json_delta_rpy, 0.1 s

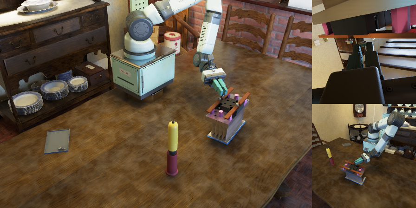R 448 23 185, 85 -49 -21, 50 87 0, 10. Camera 1024 -1010 877, -57 61 -55, 73 68 0

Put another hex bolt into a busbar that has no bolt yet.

{"arm": {"position": {"x": -0.7, "y": -0.7, "z": -0.8}, "grip": 0.00}}
